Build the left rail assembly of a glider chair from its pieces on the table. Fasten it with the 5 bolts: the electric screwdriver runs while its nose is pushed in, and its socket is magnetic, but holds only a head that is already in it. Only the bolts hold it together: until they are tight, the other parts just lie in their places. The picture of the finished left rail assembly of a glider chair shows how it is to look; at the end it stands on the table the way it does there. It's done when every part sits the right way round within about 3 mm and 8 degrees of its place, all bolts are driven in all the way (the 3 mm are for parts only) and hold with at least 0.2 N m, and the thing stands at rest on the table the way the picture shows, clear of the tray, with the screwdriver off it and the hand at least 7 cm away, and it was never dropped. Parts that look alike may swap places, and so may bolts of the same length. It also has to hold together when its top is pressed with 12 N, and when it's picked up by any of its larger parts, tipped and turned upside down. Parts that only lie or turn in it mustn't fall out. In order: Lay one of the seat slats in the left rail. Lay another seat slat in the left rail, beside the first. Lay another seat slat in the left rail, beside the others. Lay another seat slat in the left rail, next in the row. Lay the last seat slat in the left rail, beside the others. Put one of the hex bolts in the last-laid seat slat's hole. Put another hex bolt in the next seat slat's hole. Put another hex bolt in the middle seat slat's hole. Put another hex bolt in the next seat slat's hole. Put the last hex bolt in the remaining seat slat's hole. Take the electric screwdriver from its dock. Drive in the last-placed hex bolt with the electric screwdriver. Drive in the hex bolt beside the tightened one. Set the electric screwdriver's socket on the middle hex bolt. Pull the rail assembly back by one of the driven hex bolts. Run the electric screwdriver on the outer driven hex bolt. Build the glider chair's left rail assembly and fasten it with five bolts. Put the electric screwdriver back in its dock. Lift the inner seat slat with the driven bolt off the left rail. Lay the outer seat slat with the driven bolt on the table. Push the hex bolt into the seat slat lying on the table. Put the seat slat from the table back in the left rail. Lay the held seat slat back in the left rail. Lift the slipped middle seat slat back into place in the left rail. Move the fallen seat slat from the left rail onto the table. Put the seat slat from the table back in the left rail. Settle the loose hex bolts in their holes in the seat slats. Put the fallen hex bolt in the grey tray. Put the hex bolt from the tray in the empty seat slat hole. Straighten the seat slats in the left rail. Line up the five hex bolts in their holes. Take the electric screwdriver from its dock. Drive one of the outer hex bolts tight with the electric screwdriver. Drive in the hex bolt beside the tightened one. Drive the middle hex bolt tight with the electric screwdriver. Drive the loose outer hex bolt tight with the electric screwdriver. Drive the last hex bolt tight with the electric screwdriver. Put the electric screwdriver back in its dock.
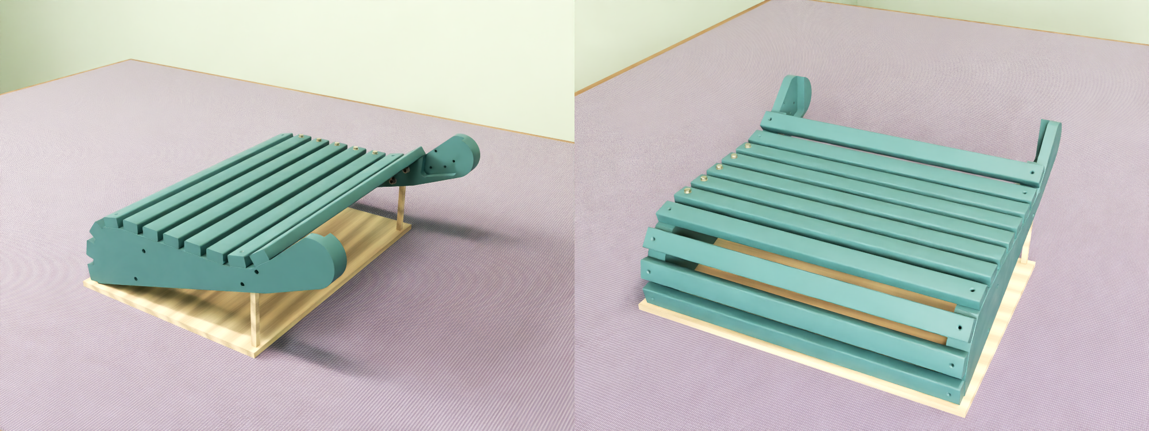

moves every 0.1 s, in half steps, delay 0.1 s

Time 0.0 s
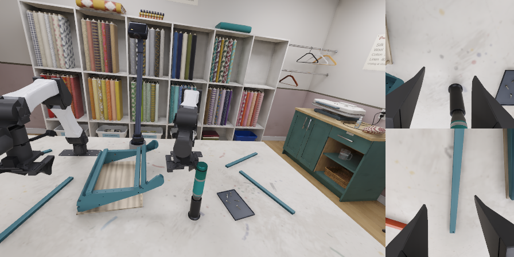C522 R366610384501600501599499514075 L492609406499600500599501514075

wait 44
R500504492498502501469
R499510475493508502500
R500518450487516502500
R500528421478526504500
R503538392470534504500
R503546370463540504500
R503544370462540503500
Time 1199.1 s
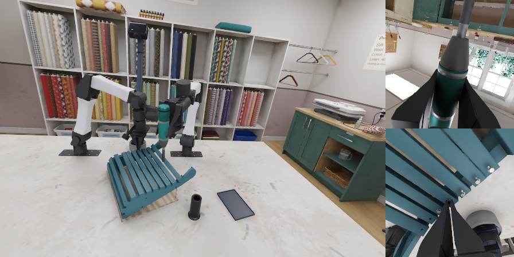C522 R438612449506599512400505507004 L473561391463519409593497462037

hold
hold
hold
hold
hold
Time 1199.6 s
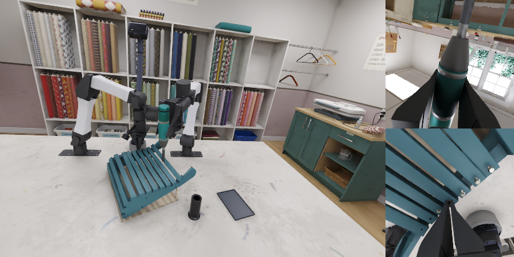C522 R438612449506599512400505507004 L473561391463519409593497462037

hold
hold
hold
hold
hold
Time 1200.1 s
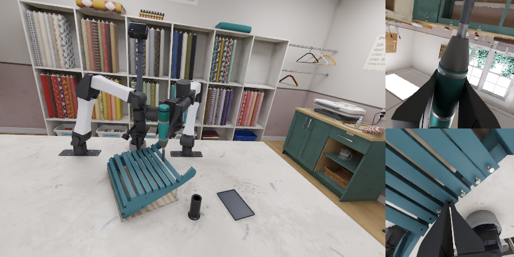C522 R438612449506599512400505507004 L473561391463519409593497462037

hold
hold
hold
hold
hold
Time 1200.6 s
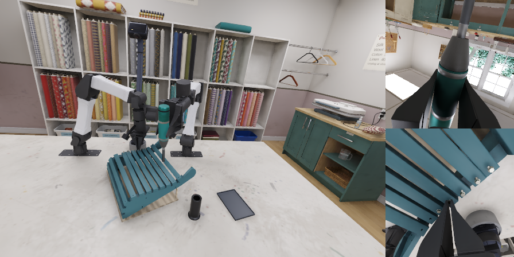C522 R438612449506599512400505507004 L473561391463519409593497462037

hold
hold
hold
hold
hold
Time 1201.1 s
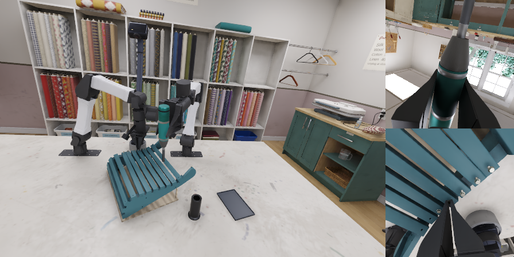C522 R438612449506599512400505507004 L473561391463519409593497462037

hold
hold
hold
hold
hold
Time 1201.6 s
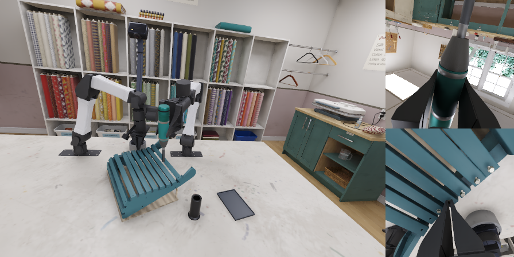C522 R438612449506599512400505507004 L473561391463519409593497462037

hold
hold
hold
hold
hold
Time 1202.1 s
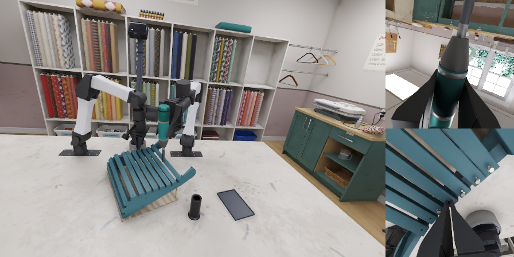C522 R438612449505599512400505507004 L473561391463519409593497462037

hold
hold
hold
hold
hold
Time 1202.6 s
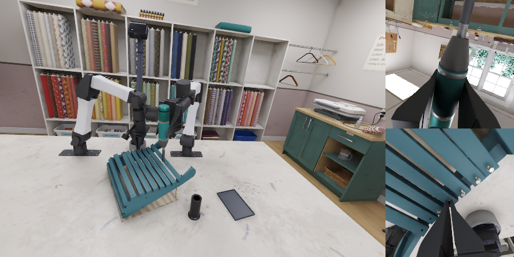C522 R438612449505599512400504507004 L473561391463519409593497462037

hold
hold
hold
hold
hold
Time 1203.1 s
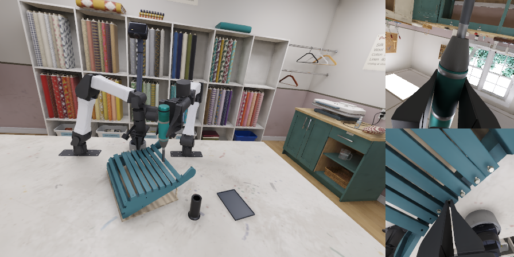C522 R438612450505599512400504507004 L473561391463519409593497462037

hold
hold
hold
hold
hold
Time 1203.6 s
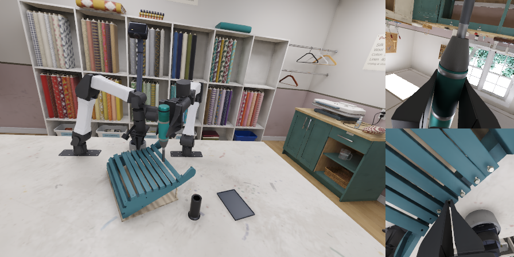C522 R438612450505599512400504507004 L473561391463519409593497462037

hold
hold
hold
hold
hold
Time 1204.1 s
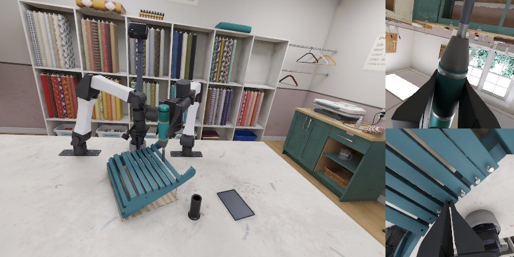C522 R438612450505599512400504507004 L473561391463519409593497462037

hold
hold
hold
hold
hold
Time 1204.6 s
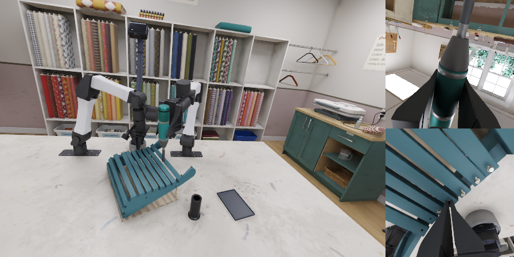C522 R438612450505599512400504507004 L473561391463519409593497462037

hold
hold
hold
hold
hold
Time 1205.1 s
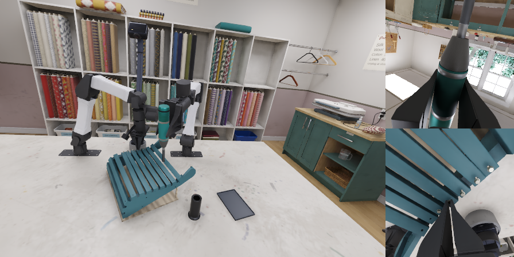C522 R438612450505599512400504507004 L473561391463519409593497462037

hold
hold
hold
hold
hold
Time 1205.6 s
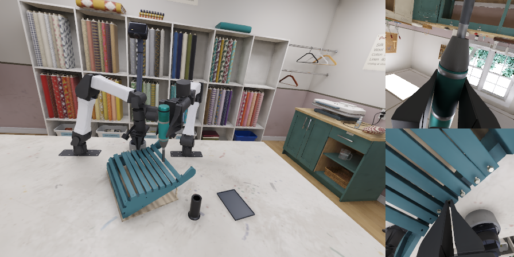C522 R438612450505599512400504507004 L473561391463519409593497462037

hold
hold
hold
hold
hold
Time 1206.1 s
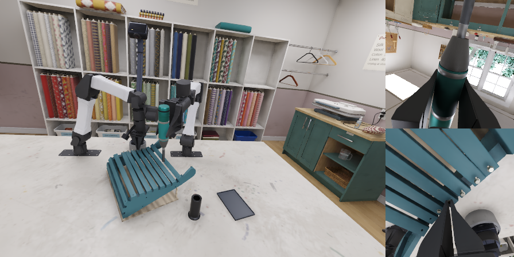C522 R438612450505599512400504507004 L473561391463519409593497462037

hold
hold
hold
hold
hold
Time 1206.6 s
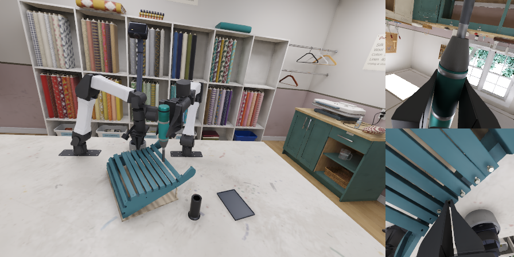C522 R437612450505599512400504507004 L473561391463519409593497462037

hold
hold
hold
hold
hold
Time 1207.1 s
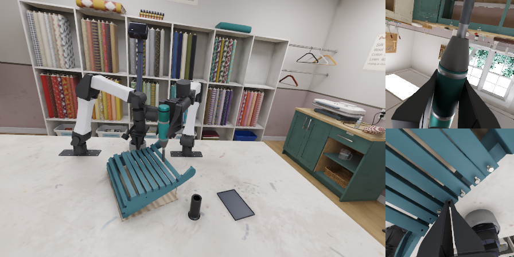C522 R437612450505599512400504507004 L473561391463519409593497462037

hold
hold
hold
hold
hold
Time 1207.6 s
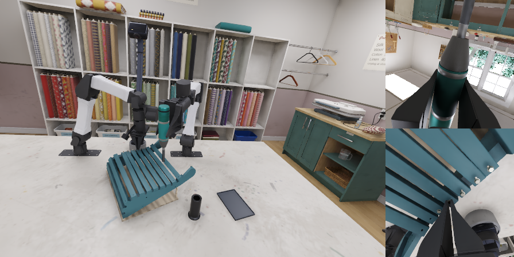C522 R437612450505599512400504507004 L473561391463519409593497462037

hold
hold
hold
hold
hold
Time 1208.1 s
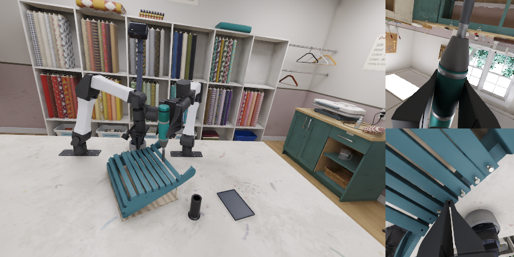C522 R437612450505599512400504507004 L473561391463519409593497462037

hold
hold
hold
hold
hold
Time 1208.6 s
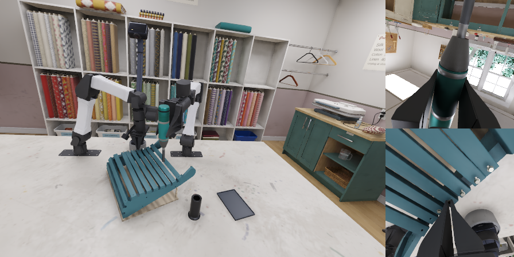C522 R437612450505599512400504507004 L473561391463519409593497462037

hold
hold
hold
hold
hold
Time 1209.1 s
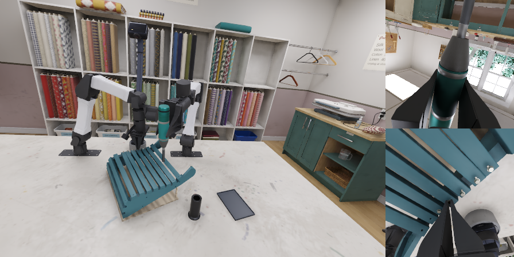C522 R437612450505599512400504507004 L473561391463519409593497462037

hold
hold
hold
hold
hold
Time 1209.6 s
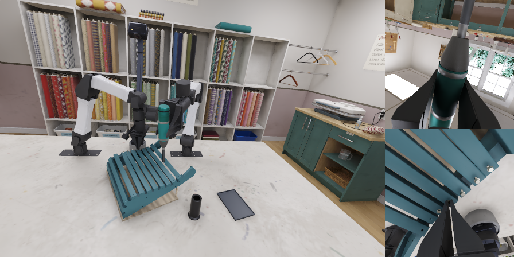C522 R437612450505599513400504507004 L473561391463519409593497462037

hold
hold
hold
hold
hold
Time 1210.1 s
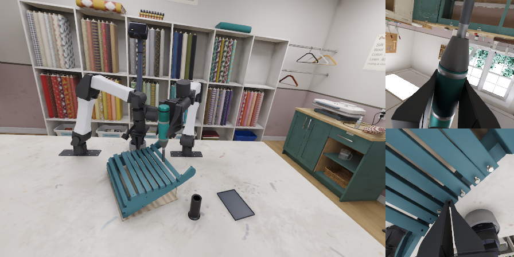C522 R437612450505599513400504507004 L473561391463519409593497462037

hold
hold
hold
hold
hold
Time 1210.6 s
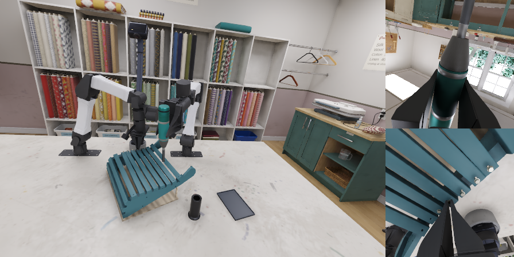C522 R437612450505599513400504507004 L473561391463519409593497462037

hold
hold
hold
hold
hold
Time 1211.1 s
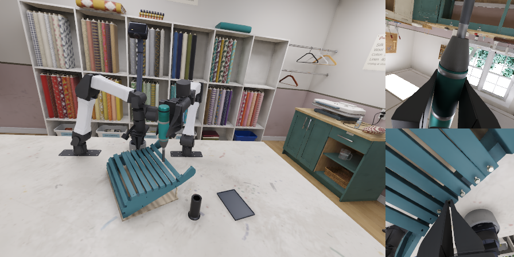C522 R437612450505599513400504507004 L473561391463519409593497462037

hold
hold
hold
hold
hold
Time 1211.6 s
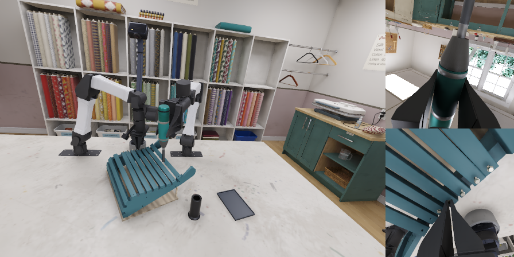C522 R437612450505599513400504507004 L473561391463519409593497462037

hold
hold
hold
hold
hold
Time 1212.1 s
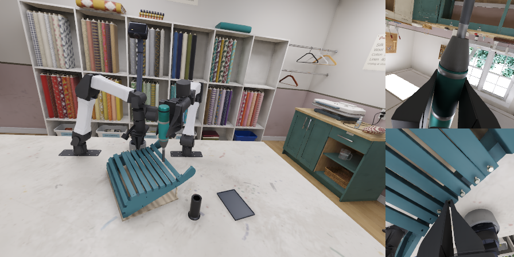C522 R437612450505599513400504507004 L473561391463519409593497462037

hold
hold
hold
hold
hold
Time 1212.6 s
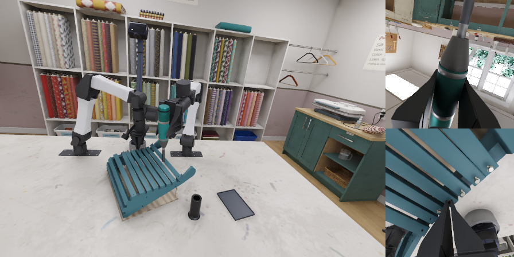C522 R437612450505599513400504507004 L473561391463519409593497462037

hold
hold
hold
hold
hold
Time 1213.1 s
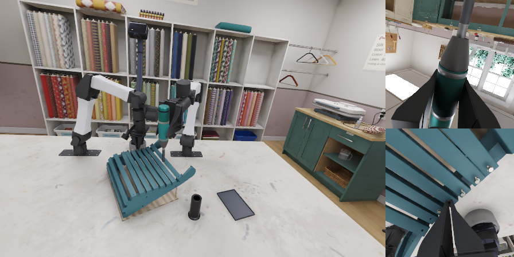C522 R437612450505599513400504507004 L473561391463519409593497462037

hold
hold
hold
hold
hold
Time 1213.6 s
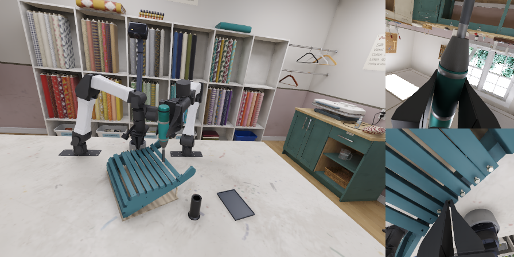C522 R437612450505599513400504507004 L473561391463519409593497462037

hold
hold
hold
hold
hold
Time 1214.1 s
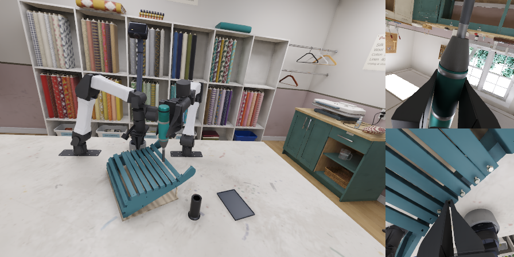C522 R437612450505599513400504507004 L473561391463519409593497462037

hold
hold
hold
hold
hold
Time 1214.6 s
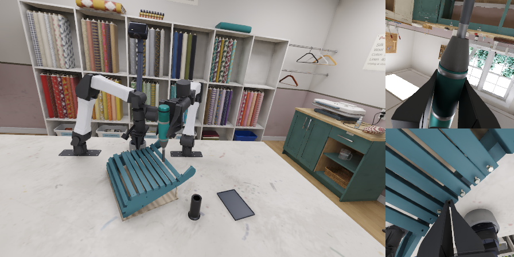C522 R437612450505599513400504507004 L473561391463519409593497462037

hold
hold
hold
hold
hold
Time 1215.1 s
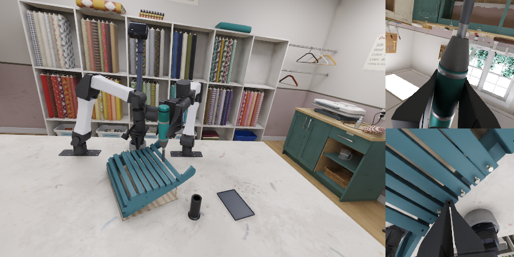C522 R437612450504599513400504507004 L473561391463519409593497462037

hold
hold
hold
hold
hold
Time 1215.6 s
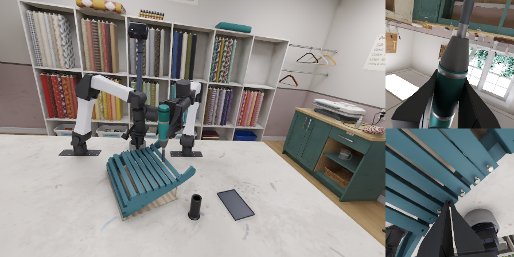C522 R437612450504599513400503507004 L473561391463519409593497462037

hold
hold
hold
hold
hold
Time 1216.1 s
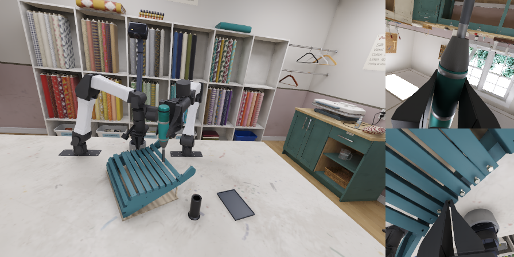C522 R437612450504599513400503507004 L473561391463519409593497462037

hold
hold
hold
hold
hold
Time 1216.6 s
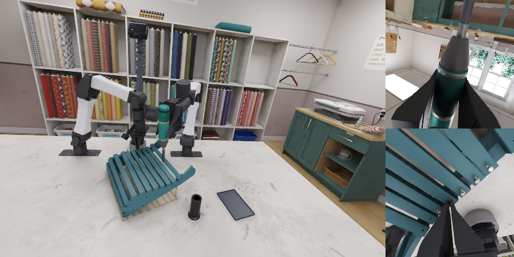C522 R437612450504599513400503507004 L473561391463519409593497462037

hold
hold
hold
hold
hold
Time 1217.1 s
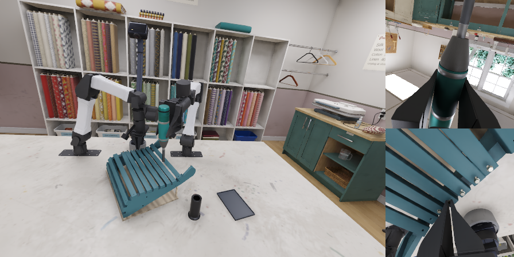C522 R437612450504599513400503507004 L473561391463519409593497462037

hold
hold
hold
hold
hold
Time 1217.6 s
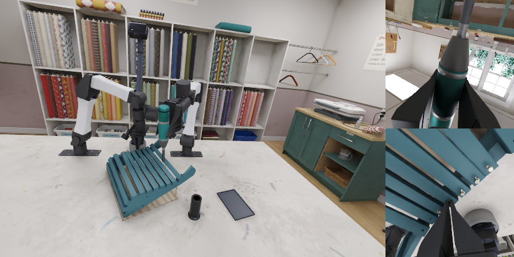C522 R437612450504599513400503507004 L473561391463519409593497462037

hold
hold
hold
hold
hold
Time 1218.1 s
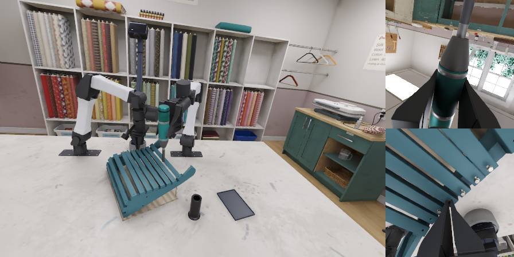C522 R437612450504599513400503507004 L473561391463519409593497462037

hold
hold
hold
hold
hold
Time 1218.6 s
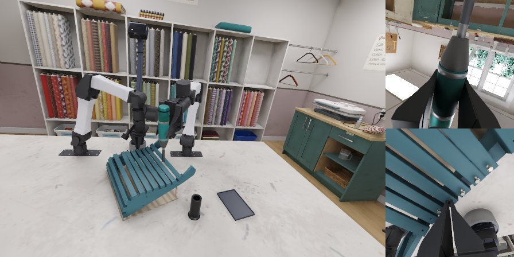C522 R437612450504599513400503507004 L473561391463519409593497462037

hold
hold
hold
hold
hold
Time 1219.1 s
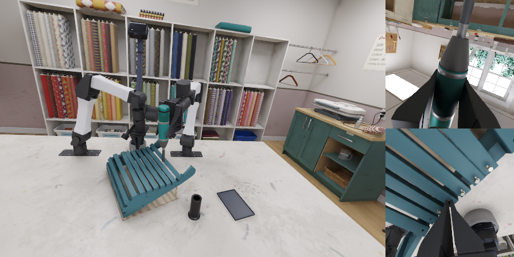C522 R437612450504599513400503507004 L473561391463519409593497462037

hold
hold
hold
hold
hold
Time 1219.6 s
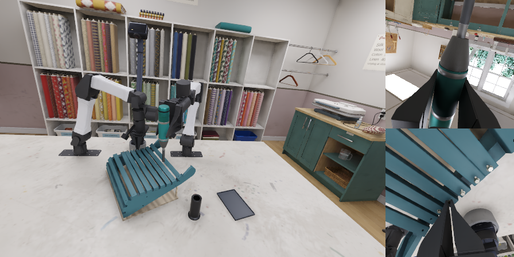C522 R437612450504599513400503507004 L473561391463519409593497462037

hold
hold
hold
hold
hold
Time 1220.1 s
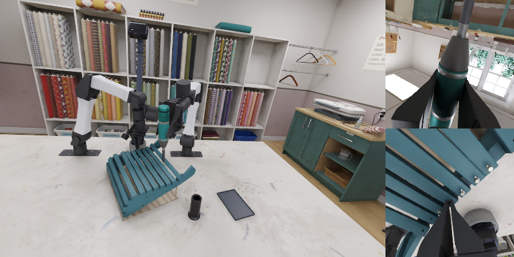C522 R437612450504599513400503507004 L473562391463519409593497462037

hold
hold
hold
hold
R488512492498504506500
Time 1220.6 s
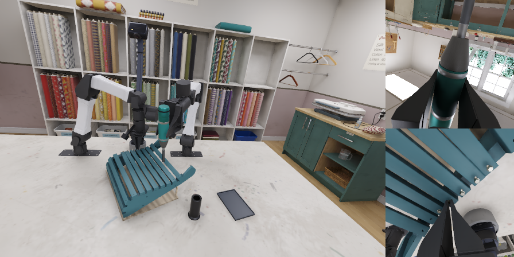C522 R437612450504599513400503507004 L473562391463519409593497462037

R489508503503500505500
R490504507503500503500
R494498507502500501500
R496494505501500498500
R497492503
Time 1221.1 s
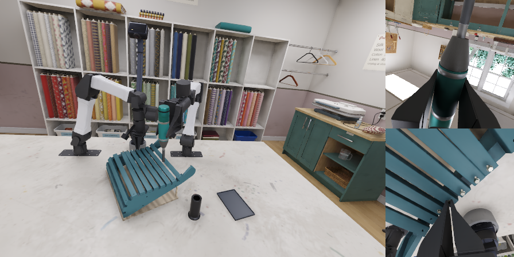C522 R437612450504599513400503507004 L473562391463519409593497462037

R499488502499500496515
R504480501500500494512
R506472500
R504464499499500496500
R506456495499504498500
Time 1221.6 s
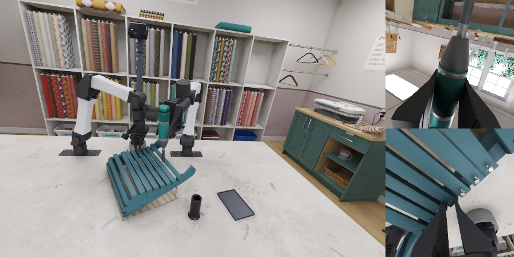C522 R437612451504599513400504507016 L473562391463519409593497462037

R502452492500508500500
R497458489501518504500
R489470486504530507500
R481482486505544512484
R480494484506556514500
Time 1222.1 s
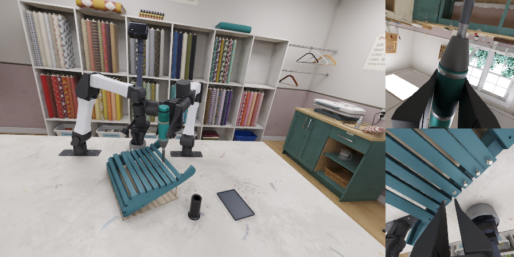C522 R438605450508599513401506510016 L473562391463519409593497462037

R479502486506564514500
R483502489507568512500
R484502491507570512500
R485502494507572510500
R487502494507574510500
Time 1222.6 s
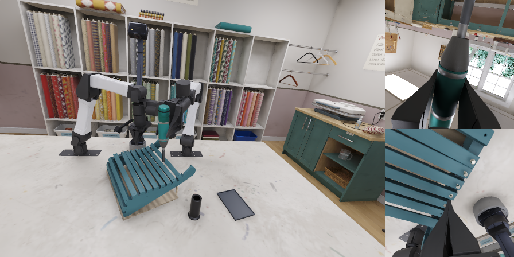C522 R436604448506599513407501537000 L473562391463519409593497462037

R487502494507574510500
R488502497507574510500
R490502497508574509500
R492500500508574509500
R493500502510574509500
